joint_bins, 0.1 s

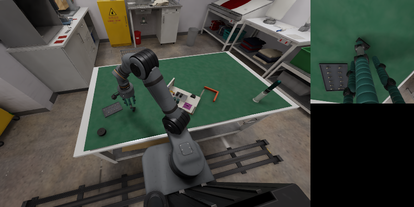R joints -2 -35 33 101 -15 54 47, 516 234 66, 0 0 -100, -40 -92 0, 52. Torso joints 657. Base. Camera 12 153 722, 58 -13 -80, -22 -98 0

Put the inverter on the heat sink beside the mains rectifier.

127 131 127 131 129 126 152 103 128 128 128 128
